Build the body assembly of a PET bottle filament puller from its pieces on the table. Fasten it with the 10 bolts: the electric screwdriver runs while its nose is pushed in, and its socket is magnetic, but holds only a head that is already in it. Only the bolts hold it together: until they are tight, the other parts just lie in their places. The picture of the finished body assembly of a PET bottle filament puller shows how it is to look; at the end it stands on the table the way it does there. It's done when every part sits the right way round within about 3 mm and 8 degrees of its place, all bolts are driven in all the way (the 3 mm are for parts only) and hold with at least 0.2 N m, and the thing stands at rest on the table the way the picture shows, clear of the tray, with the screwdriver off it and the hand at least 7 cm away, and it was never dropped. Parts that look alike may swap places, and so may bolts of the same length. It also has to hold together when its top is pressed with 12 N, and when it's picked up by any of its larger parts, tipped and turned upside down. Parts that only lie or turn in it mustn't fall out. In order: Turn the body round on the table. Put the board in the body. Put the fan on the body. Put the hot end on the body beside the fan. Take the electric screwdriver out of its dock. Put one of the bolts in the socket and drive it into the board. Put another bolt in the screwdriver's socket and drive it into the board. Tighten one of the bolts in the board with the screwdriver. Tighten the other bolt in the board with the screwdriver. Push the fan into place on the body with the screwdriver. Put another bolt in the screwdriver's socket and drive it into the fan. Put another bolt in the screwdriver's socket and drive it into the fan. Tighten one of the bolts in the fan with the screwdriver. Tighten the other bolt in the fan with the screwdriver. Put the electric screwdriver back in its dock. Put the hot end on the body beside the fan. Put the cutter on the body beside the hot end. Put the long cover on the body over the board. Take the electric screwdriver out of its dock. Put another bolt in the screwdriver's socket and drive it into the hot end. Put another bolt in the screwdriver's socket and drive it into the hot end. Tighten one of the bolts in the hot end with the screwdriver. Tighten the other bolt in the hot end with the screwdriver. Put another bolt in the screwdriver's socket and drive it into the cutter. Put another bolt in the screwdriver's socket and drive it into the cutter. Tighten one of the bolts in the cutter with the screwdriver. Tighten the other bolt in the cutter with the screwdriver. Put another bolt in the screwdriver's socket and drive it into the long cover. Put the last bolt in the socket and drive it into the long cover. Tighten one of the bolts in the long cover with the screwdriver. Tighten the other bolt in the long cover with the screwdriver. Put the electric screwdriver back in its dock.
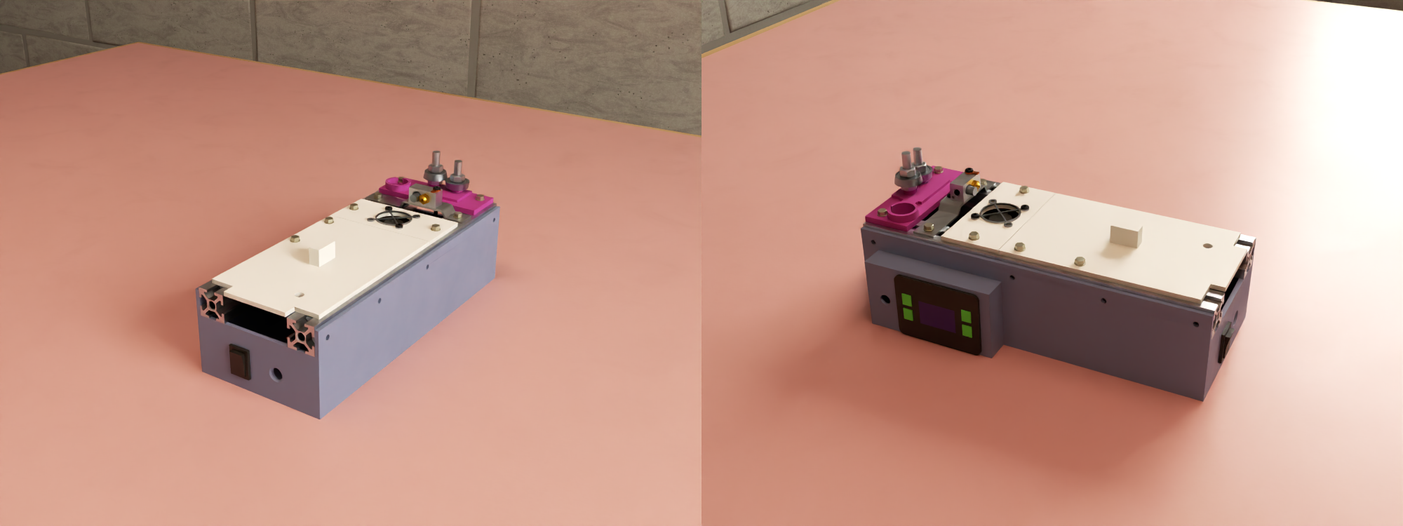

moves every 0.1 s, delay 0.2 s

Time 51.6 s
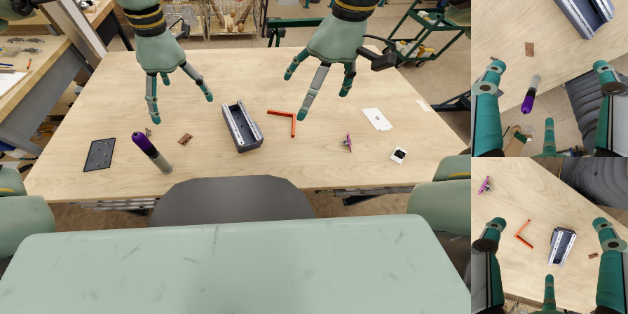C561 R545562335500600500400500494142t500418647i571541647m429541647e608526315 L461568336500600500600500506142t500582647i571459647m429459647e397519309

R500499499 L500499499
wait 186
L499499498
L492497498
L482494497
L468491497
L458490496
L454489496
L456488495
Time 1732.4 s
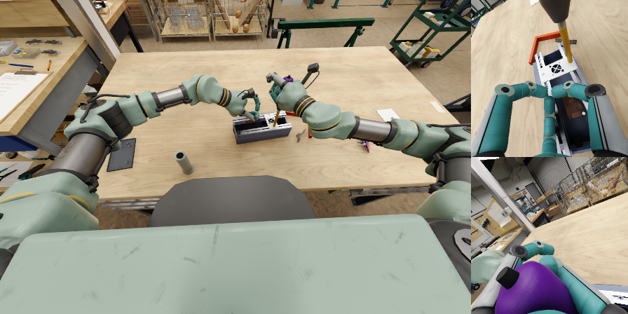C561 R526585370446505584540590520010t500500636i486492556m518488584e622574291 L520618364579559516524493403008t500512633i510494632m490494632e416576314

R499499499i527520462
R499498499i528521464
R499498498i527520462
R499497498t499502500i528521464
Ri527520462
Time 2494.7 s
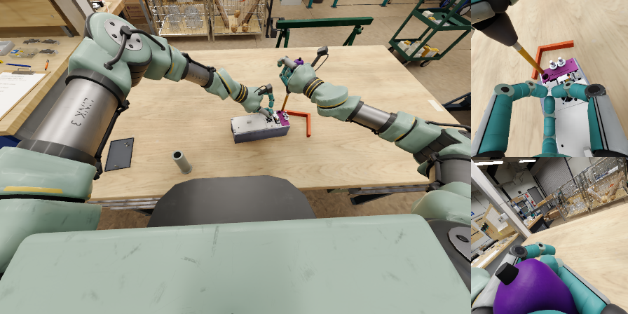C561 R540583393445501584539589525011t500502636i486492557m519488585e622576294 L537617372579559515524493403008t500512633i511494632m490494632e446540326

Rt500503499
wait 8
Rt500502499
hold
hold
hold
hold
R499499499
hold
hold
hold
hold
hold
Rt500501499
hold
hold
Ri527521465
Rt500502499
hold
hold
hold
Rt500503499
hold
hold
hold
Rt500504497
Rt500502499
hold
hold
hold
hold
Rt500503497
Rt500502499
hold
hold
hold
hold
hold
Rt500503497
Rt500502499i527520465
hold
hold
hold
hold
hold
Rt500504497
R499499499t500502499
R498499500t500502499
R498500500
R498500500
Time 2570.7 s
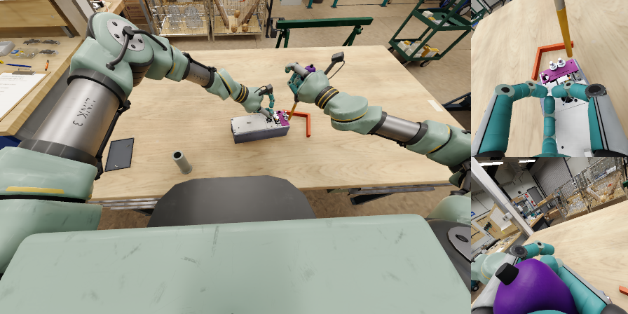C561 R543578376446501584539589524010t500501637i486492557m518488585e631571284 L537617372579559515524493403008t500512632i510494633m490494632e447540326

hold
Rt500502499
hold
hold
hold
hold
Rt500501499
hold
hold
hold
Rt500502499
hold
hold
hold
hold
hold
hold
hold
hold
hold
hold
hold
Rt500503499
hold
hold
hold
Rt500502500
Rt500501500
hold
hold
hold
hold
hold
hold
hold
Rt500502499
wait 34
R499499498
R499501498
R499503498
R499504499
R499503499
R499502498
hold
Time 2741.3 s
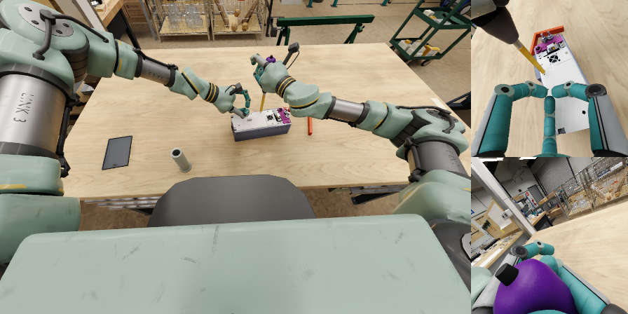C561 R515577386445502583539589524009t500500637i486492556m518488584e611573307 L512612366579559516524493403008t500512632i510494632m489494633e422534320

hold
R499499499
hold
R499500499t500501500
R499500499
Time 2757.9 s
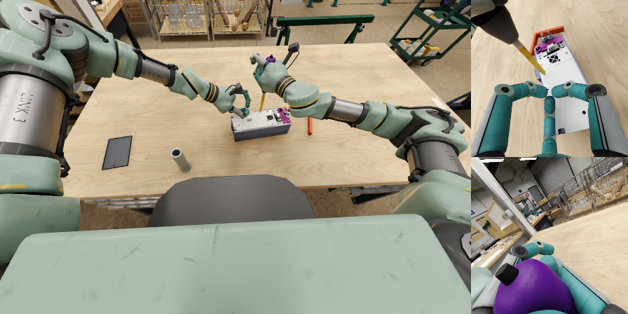C561 R515577386445501583539589524009t500500637i486492556m518488584e611573306 L512612366579559516524493403008t500512632i510494632m489494633e421534320

hold
Rt500501500
hold
hold
hold
hold
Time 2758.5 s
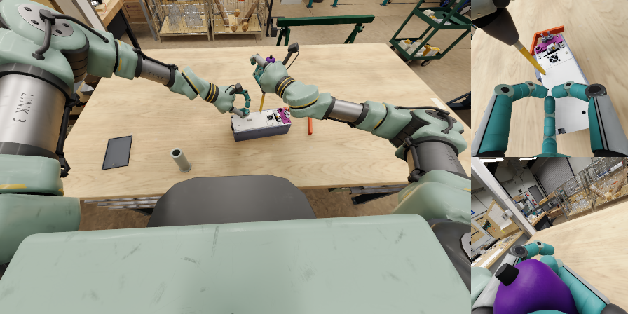C561 R515577386445502583539589524009t500499636i486492556m518488584e610573307 L512612366579559516524493403008t500512632i510494632m489494633e422534320

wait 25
Rt500502499
hold
R500498498
R500497498
R500495498
R499494499
hold
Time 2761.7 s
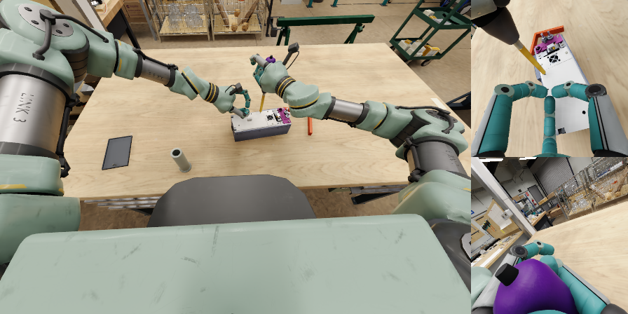C561 R515577386445502583539589524009t500500636i486492556m518488584e611573307 L512612366579559516524493403008t500512632i510494632m489494633e422534320

R499495499
R499494499
R499492499
R499492498
R499494498
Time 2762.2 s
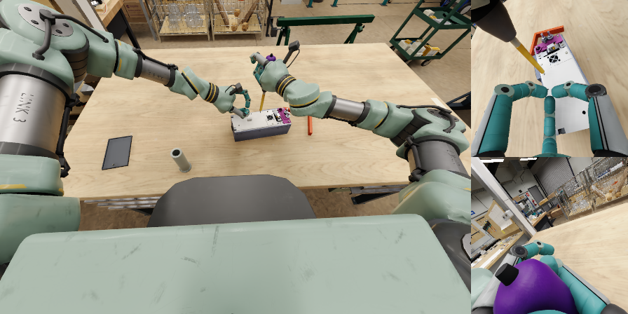C561 R515575386445501583539589524009t500500636i486492556m518488584e611572307 L512612366579559516524493403008t500512632i510494632m489494633e422534320

R499496498
hold
hold
hold
hold
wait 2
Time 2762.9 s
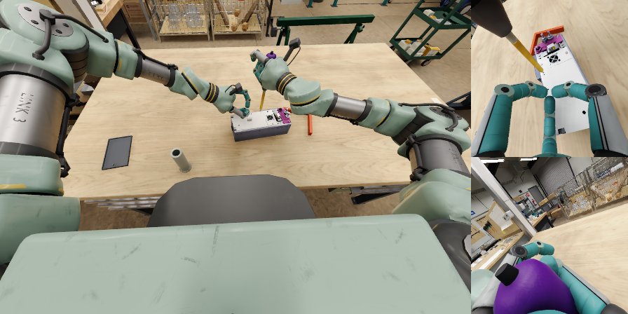C561 R514574386445501583539589524009t500500636i486492556m518488584e611571307 L512612366579559516524493403008t500512632i510494632m489494633e421534320

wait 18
Rt500502500
hold
hold
hold
hold
hold
hold
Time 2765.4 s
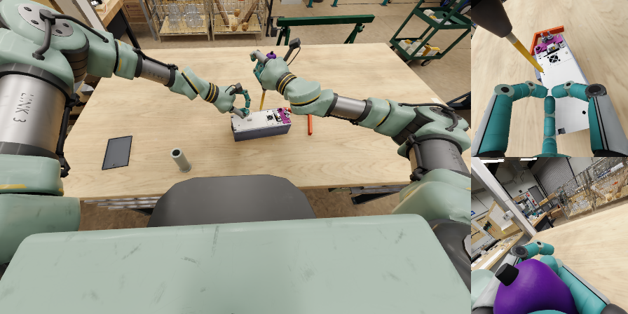C561 R514574386445501583539589524010t500499637i486492556m518488584e611571307 L512612366579559516524493403008t500512632i510494632m489494633e421534320

hold
hold
Rt500502498
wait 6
Rt500501500
hold
hold
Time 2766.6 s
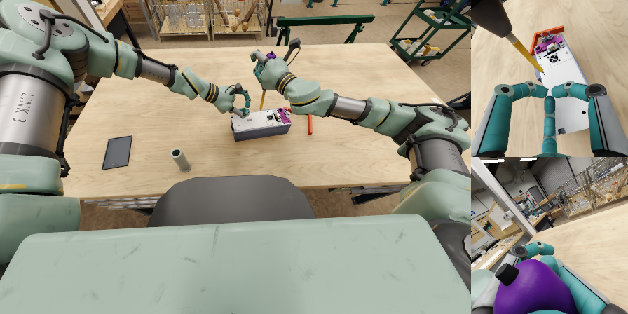C561 R514574386445501583539589524009t500500636i486492556m518488584e611571307 L512612366579559516524493403008t500512632i510494632m489494633e421534320

hold
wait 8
R500500500
R500502500
R501503500
R500502500
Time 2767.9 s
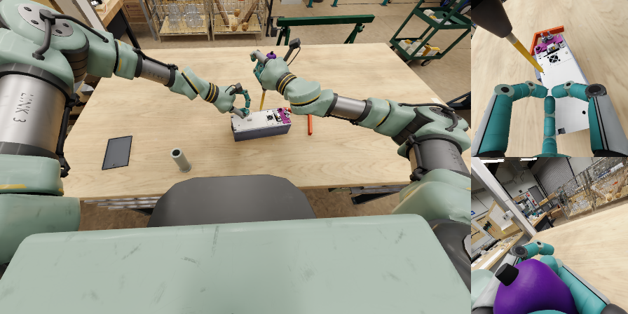C561 R515574386445501583539589524010t500499637i486492556m518488584e611571307 L512612366579559516524493403008t500512632i510494632m489494633e422534320

R500501500t500502499
hold
R500499499
R500499499
hold
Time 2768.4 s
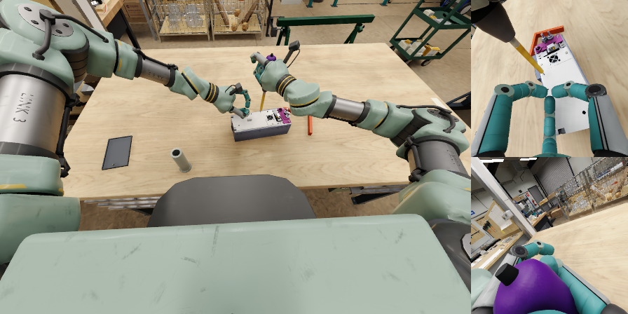C561 R515576387445501583539589524009t500499637i486492556m518488584e611572307 L512612366579559516524493403008t500512632i510494632m489494633e421534320

hold
R499498498
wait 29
R499499498
hold
R499500498
R499500498
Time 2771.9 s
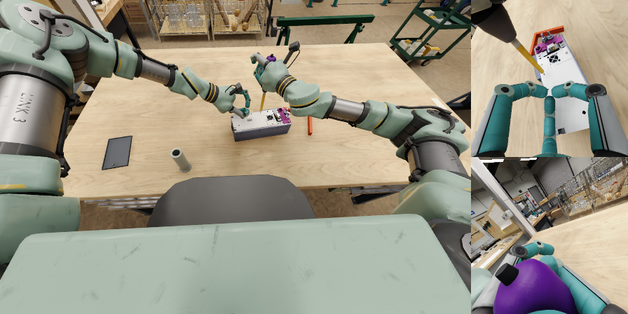C561 R515576386445501583539589524009t500500637i486492556m518488584e611573306 L512612366579559516524493403008t500512632i510494632m489494633e421534320

hold
R499500498
hold
hold
hold
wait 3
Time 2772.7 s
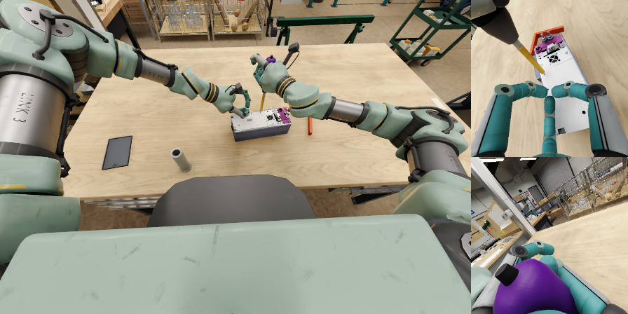C561 R515577386445502583539589524009t500499637i486492556m518488584e611573306 L512612366579559516524493403008t500512632i510494632m489494633e422534320

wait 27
R500497498
hold
R500496498
hold
R499497499
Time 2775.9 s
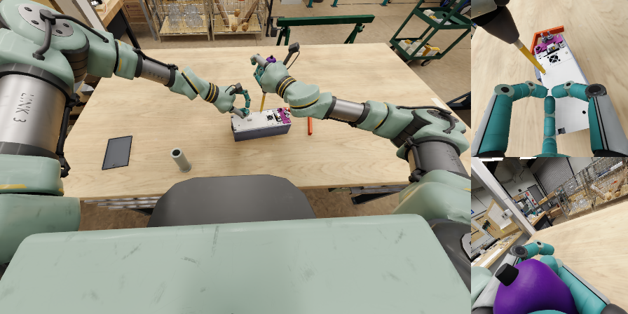C561 R515577386445502583539589524009t500500637i486492556m518488584e611573306 L512612366579559516524493403008t500512632i510494632m489494633e422534320

R499498499
R499499499
hold
hold
R499500499
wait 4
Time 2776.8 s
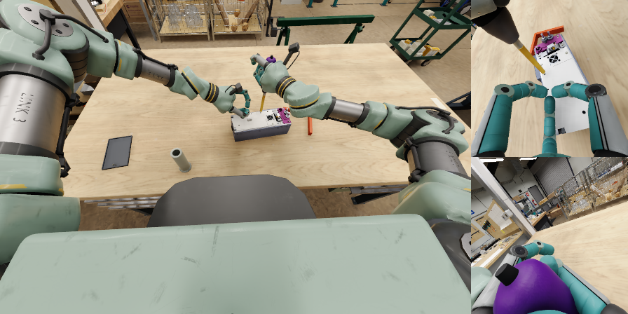C561 R515577386445502583539589524009t500499637i486492556m518488584e611573306 L512612366579559516524493403008t500512632i510494632m489494633e422534320

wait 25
R500498499
R500497499
Rt500503499
R500496499
hold
R499497498
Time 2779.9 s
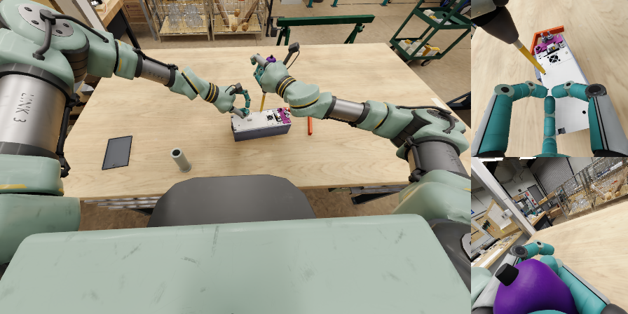C561 R515577386445502583539589524009t500500637i486492556m518488584e611573306 L512612366579559516524493403008t500512632i510494632m489494633e422534320

R499498498t500502499
R499499498
R499499499
R499500499t500501500
hold
hold
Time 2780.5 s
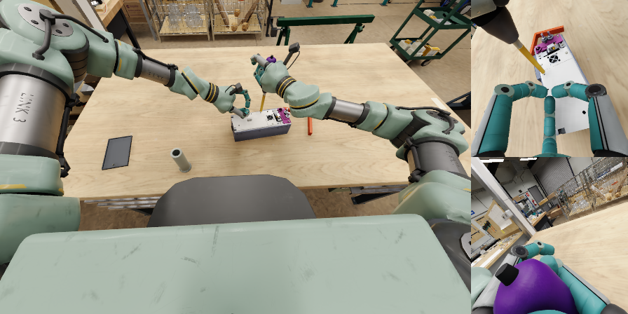C561 R515577386445501583539589524009t500500637i486492556m518488584e611573306 L512612366579559516524493403008t500512632i510494632m489494633e421534320

hold
hold
hold
hold
hold
hold
Rt500501499
hold
hold
hold
Rt500502499
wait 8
Rt500503498
hold
hold
hold
hold
hold
hold
hold
Rt500501500
R500498498
R500497498
R500496499
hold
hold
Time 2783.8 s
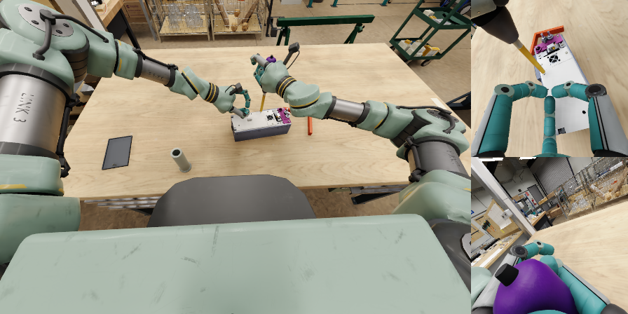C561 R515577386445502583539589524009t500499637i486492556m518488584e611573306 L512612366579559516524493403008t500512632i510494632m489494633e422534320

hold
R499498498
R499500498
hold
R499500499
hold
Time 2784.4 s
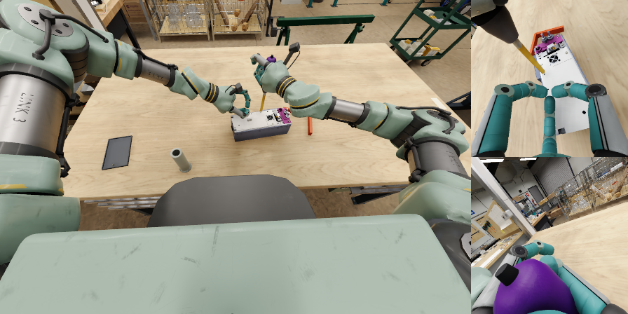C561 R515577386445501583539589524009t500499637i486492556m518488584e611573306 L512612366579559516524493403008t500512632i510494632m489494633e421534320

hold
hold
hold
Rt500502499
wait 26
R500498498
R499497498
hold
hold
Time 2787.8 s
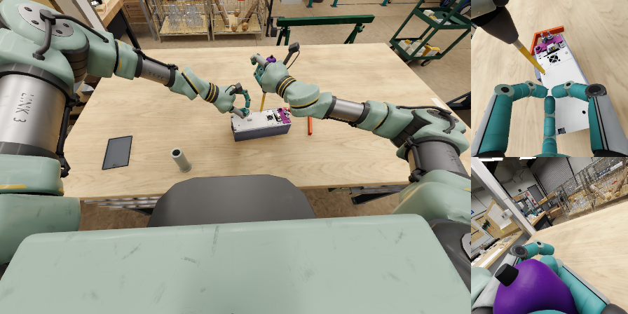C561 R515577386445502583539589524009t500500636i486492556m518488584e611573307 L512612366579559516524493403008t500512632i510494632m489494633e422534320

hold
R499497499
R499498499
hold
R499499499
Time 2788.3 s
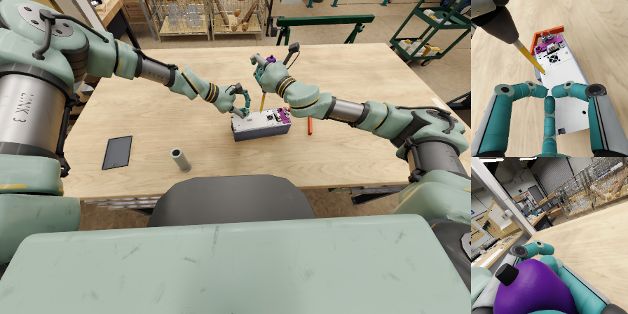C561 R515577386445501583539589524009t500500636i486492556m518488584e611573306 L512612366579559516524493403008t500512632i510494632m489494633e421534320

R499500499
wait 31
R500498499
R500497499
R500496499
R500496499
hold
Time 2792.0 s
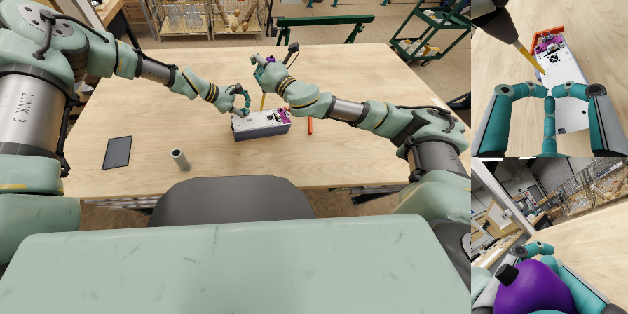C561 R515577387445502583539589524009t500500636i486492556m518488584e611573307 L512612366579559516524493403008t500512632i510494632m489494633e422534320

R500498499
hold
R500499499
R500499499
hold
hold
R499500499
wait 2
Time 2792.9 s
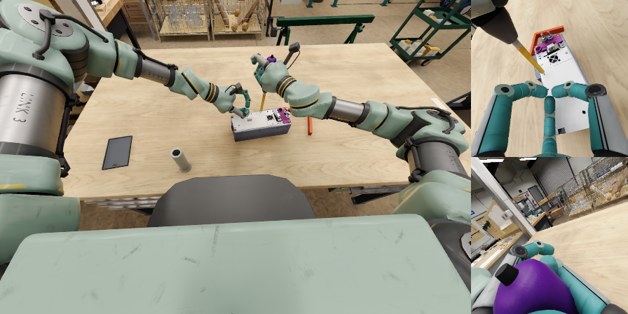C561 R515577387445501583539589524009t500500636i486492556m518488584e611573306 L512612366579559516524493403008t500512632i510494632m489494633e422534320

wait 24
R500499498
hold
hold
R500498498
R499497498
R499496498
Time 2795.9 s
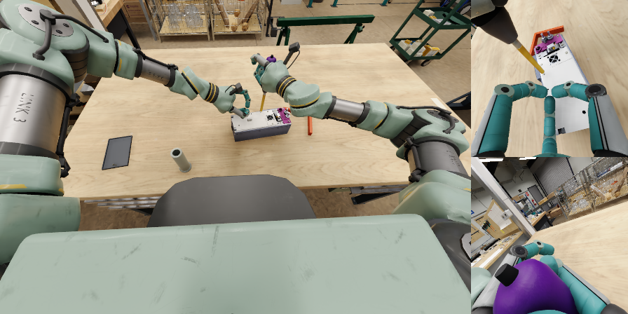C561 R515577387445502583539589524009t500500636i486492556m518488584e611573306 L512612366579559516524493403008t500512632i510494632m489494633e422534320

hold
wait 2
R499498498
R499499499
R499500499
hold
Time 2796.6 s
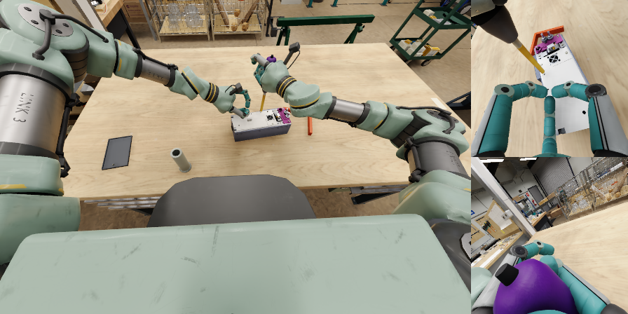C561 R515577386445501583539589524009t500500636i486492556m518488584e611573306 L512612366579559516524493403008t500512632i510494632m489494633e422534320

R499500498
hold
hold
hold
hold
hold
hold
hold
hold
hold
Rt500501500
hold
hold
hold
Rt500502499
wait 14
Rt500503499
hold
hold
R499498499i526520463
R499497499
R498496498
Rt500502499
R498496497
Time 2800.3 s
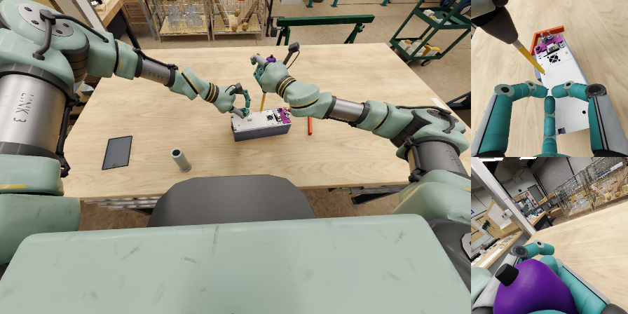C561 R515577386445502583539589524009t500500637i486492556m518488584e611573307 L512612366579559516524493403008t500512632i510494632m489494633e422534320

hold
R499498498t500501499
R499499499
R499500499
R499500499
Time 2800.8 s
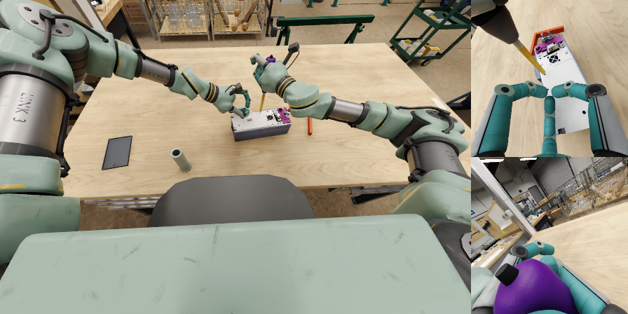C561 R515577386445501583539589524009t500500637i486492556m518488584e611573306 L512612366579559516524493403008t500512632i510494632m489494633e422534320

hold
hold
hold
hold
hold
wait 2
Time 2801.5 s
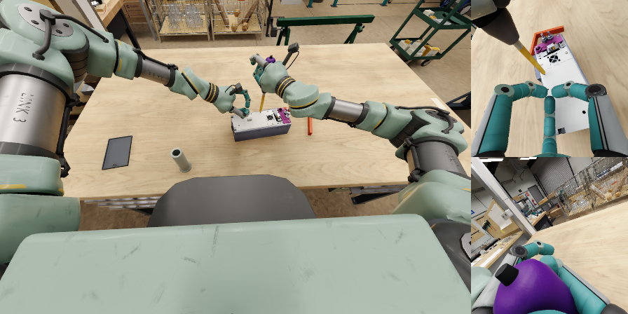C561 R515577386445502583539589524009t500499637i486492556m518488584e611573307 L512612366579559516524493403008t500512632i510494632m489494633e422534320

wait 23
R500498498
R500497498
R499495498
R499494499
R499493499
hold
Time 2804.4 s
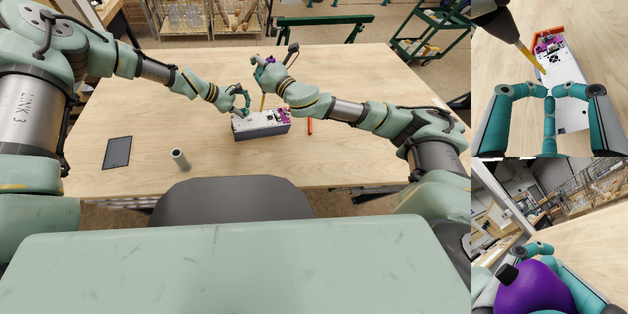C561 R515577386445502583539589524009t500499637i486492556m518488584e611573307 L512612366579559516524493403008t500512632i510494632m489494633e422534320

R499494499
R500493499
R500492498
R500493498
R499495498
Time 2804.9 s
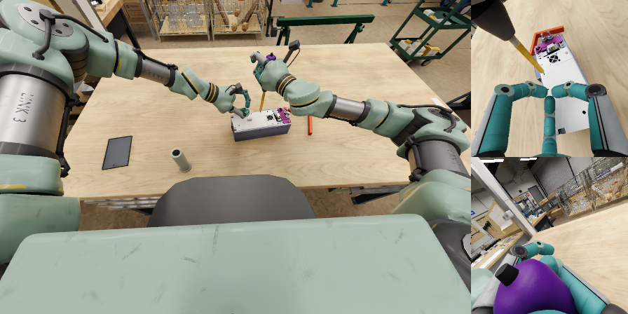C561 R515575386445501583539589524009t500499637i486492556m518488584e611572307 L512612366579559516524493403008t500512632i510494632m489494633e421534320

hold
Ri525520463
hold
hold
hold
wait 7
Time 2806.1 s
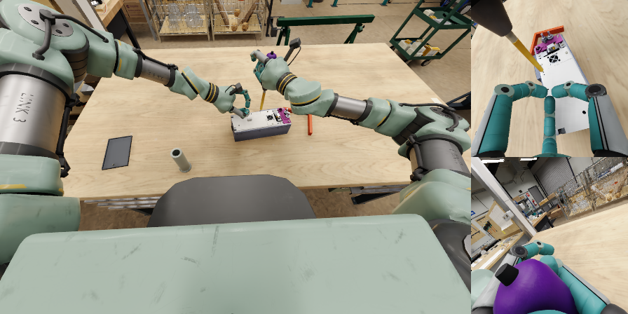C561 R515574386445501583539589524009t500499637i486492556m518488584e611571307 L512612366579559516524493403008t500512632i510494632m489494633e421534320

hold
hold
hold
hold
hold
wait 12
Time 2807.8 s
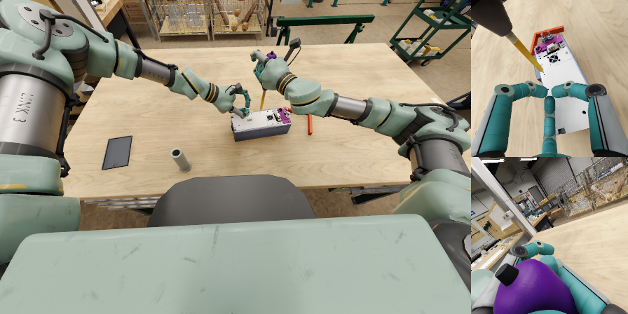C561 R515574386445501583539589524009t500499637i486492556m518488584e611571307 L512612366579559516524493403008t500512632i510494632m489494633e421534320

hold
hold
hold
hold
hold
hold
hold
hold
hold
Rt500502499
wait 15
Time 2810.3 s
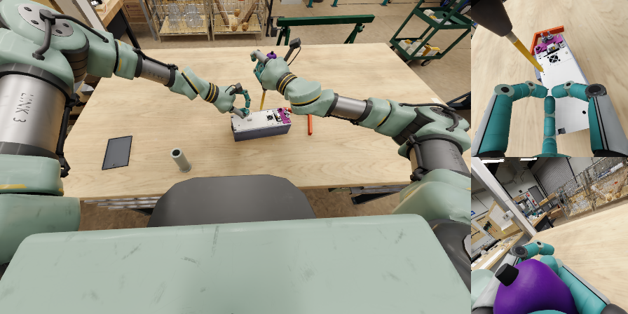C561 R515574386445501583539589524009t500500636i486492556m518488584e611571307 L512612366579559516524493403008t500512632i510494632m489494633e421534320

R500500500
R500501501
R500503501
R499502500
R499502499
R499500499t500503499
R499500499
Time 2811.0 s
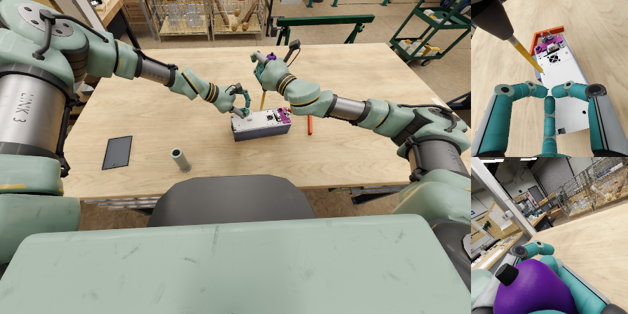C561 R515575387445501583539589524009t500500636i486492556m518488584e611572307 L512612366579559516524493403008t500512632i510494632m489494633e421534320

hold
hold
hold
Rt500501499
hold
Rt500501500
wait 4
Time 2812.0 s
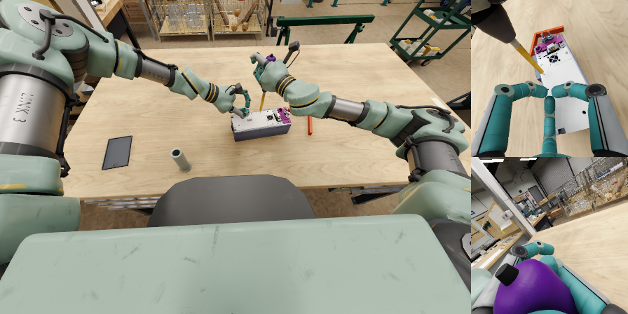C561 R515576387445501583539589524009t500500637i486492556m518488584e611573307 L512612366579559516524493403008t500512632i510494632m489494633e421534320

hold
hold
hold
Rt500502498
hold
hold
hold
hold
hold
hold
Rt500502500
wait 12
R501498498
R501499498
R501500499t500501499
R500500499
R500500499
hold
R500500498
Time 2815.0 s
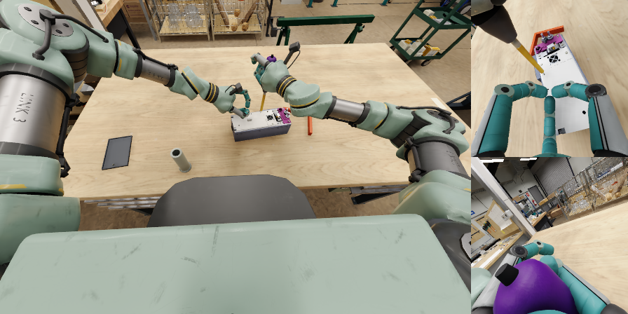C561 R515577387445501583539589524010t500499637i486492556m518488584e611573306 L512612366579559516524493403008t500512632i510494632m489494633e421534320

Rt500502499
hold
R499500499
hold
hold
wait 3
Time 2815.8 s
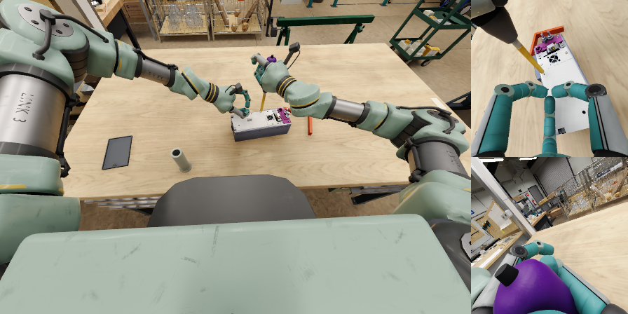C561 R515577387445502583539589524010t500499637i486492556m518488584e611573306 L512612366579559516524493403008t500512632i510494632m489494633e422534320

hold
hold
hold
hold
hold
hold
Rt500503499
hold
hold
hold
hold
hold
Rt500502499
hold
hold
Rt500501499
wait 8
R499498498
R498497498
R498496498
hold
hold
R499498498
R499499499
R499500499
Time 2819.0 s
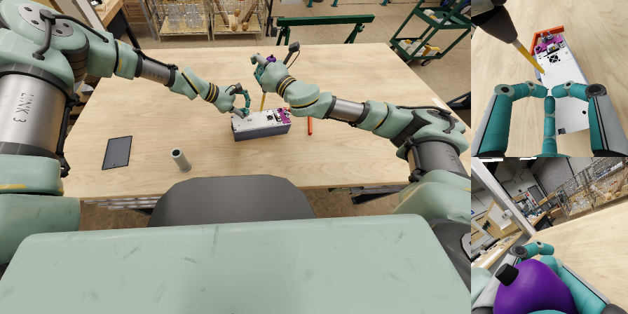C561 R515577386445502583539589524009t500499636i486492556m518488584e611573306 L512612366579559516524493403008t500512632i510494632m489494633e422534320

hold
hold
R500500499
hold
hold
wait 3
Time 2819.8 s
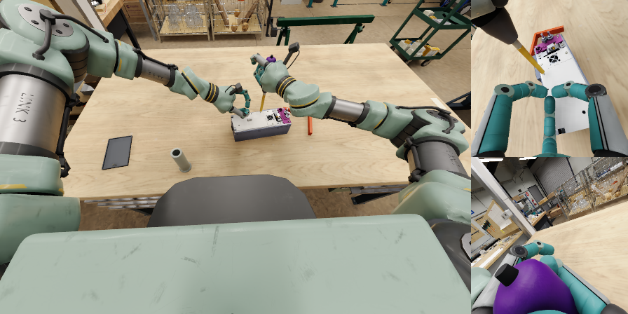C561 R515577387445502583539589524009t500499636i486492556m518488584e611573307 L512612366579559516524493403008t500512632i510494632m489494633e422534320

hold
hold
hold
hold
Rt500502500
hold
hold
hold
hold
hold
hold
Rt500502498
hold
hold
hold
hold
hold
hold
Rt500502500
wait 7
R499499498
R499497498
hold
R499496498
Rt500501499
R499497499
R499498499
R499499499
hold
R499499498t500502499
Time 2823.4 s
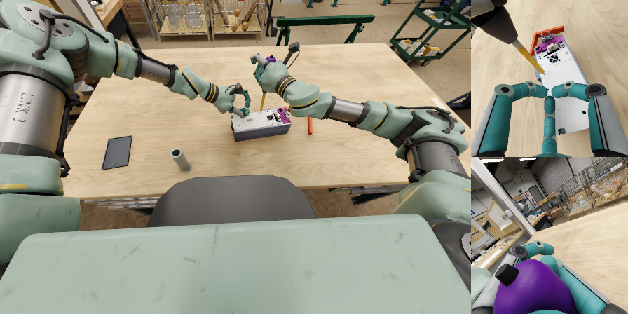C561 R515577386445501583539589524010t500499637i486492556m518488584e611573306 L512612366579559516524493403008t500512632i510494632m489494633e422534320

hold
hold
R499500499
hold
hold
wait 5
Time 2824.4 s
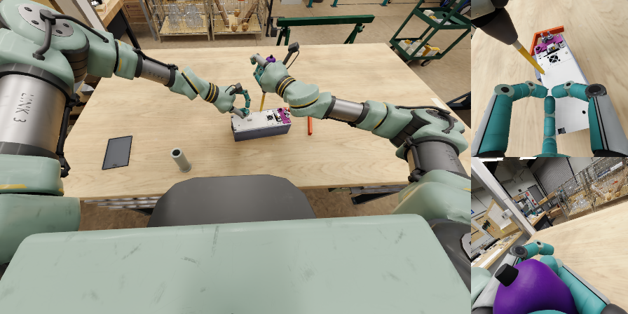C561 R515577387445502583539589524009t500500637i486492556m518488584e611573307 L512612366579559516524493403008t500512632i510494632m489494633e422534320

hold
hold
R500499498t500503499
hold
hold
hold
hold
hold
Rt500502499
hold
hold
Rt500501499
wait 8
R499498499
R499497499
R499496499
R499496498
hold
R500497498
R500498498
R500499499
R499500499
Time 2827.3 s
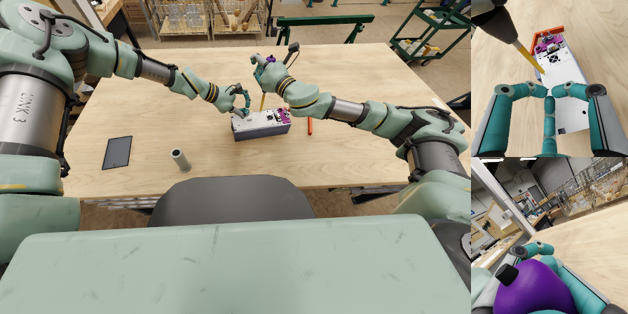C561 R515577386445501583539589524009t500499636i486492556m518488584e611573306 L512612366579559516524493403008t500512632i510494632m489494633e422534320

hold
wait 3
Rt500502499
hold
hold
hold
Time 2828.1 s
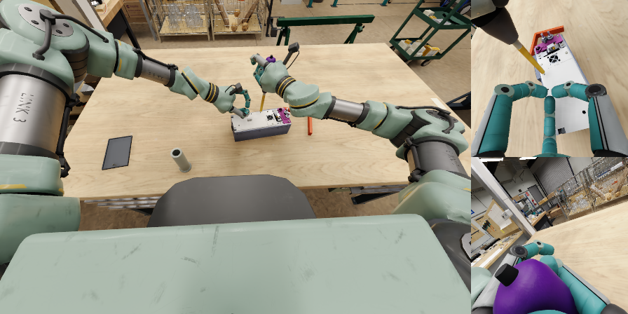C561 R515577386445502583539589524009t500500636i486492556m518488584e611573307 L512612366579559516524493403008t500512632i510494632m489494633e422534320

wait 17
Rt500502500
hold
hold
hold
hold
hold
hold
hold
R500497498t500503498
R500496498
hold
R499496499
Rt500502499
R498498499
R498499499
